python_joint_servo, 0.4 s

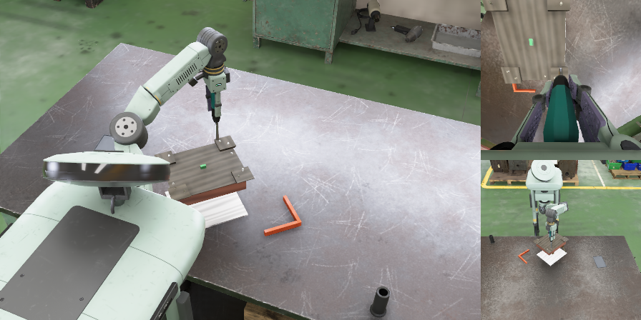R joints -43 119 81 63 67 110 -159, 792 71 345, 0 0 -100, 73 69 0, 27. Torso joints 616. Base. Camera -470 -560 1448, 67 29 -69, 39 -92 -1
arm.servo_j([-0.753, 2.073, 1.406, 1.095, 1.174, 1.928, -2.781])
arm.gripper.move(0.027)
torso.move(0.616)
base.move(0.000, 0.000, 0.000)

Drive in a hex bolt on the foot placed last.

arm.servo_j([-0.691, 2.075, 1.429, 1.029, 1.190, 1.935, -2.759])
arm.gripper.move(0.000)
